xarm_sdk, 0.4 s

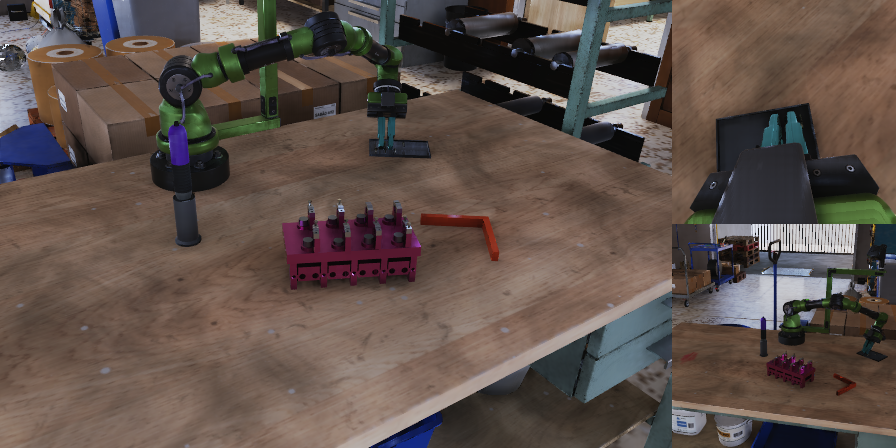R 112 455 23, 53 -37 -76, -58 -82 0, 11. Camera 1270 -463 631, -72 49 -49, 55 84 2
arm.set_servo_cartesian([112.4, 455.0, 22.5, -179.9, -40.2, -35.3])
arm.set_gripper_position(101)

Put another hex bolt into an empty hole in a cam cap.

arm.set_servo_cartesian([112.5, 455.1, 22.2, -179.9, -40.2, -35.6])
arm.set_gripper_position(1)
